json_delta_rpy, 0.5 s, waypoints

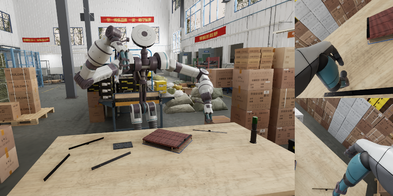R 618 -385 605, 0 0 -100, 100 0 0, 119, tips 21 -13 152, 30 130 154, 6 130 155. L 551 359 94, 9 -4 -100, -90 43 -10, 9, tips 24 -38 134, 26 -79 135, 8 -54 93. Base. Camera 1761 -704 630, -91 38 -19, 39 92 -3

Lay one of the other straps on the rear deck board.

{"right": {"position": {"x": 0.7, "y": -0.3, "z": -0.2}}, "left": {"position": {"x": -18.9, "y": 50.8, "z": -49.9}, "rotation": {"roll": -0.8, "pitch": 0.2, "yaw": -11.3}, "thumb": {"thumb_x": 0.0, "thumb_y": 0.3, "thumb_z": -0.2}, "index": {"index_x": 0.1, "index_y": 0.0, "index_z": -0.2}, "middle": {"middle_x": 0.0, "middle_y": 0.2, "middle_z": -0.2}}}
